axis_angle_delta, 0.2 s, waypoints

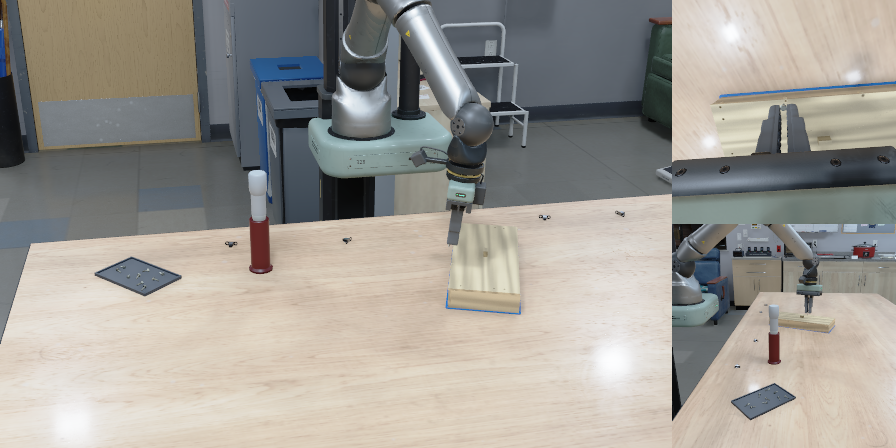R 597 56 99, -2 -9 -100, -94 35 -1, 6. Base. Camera 2038 -454 771, -90 18 -39, 19 98 0

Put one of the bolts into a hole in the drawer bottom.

position: 0.1 0.3 -1.3; gripper: 0.0
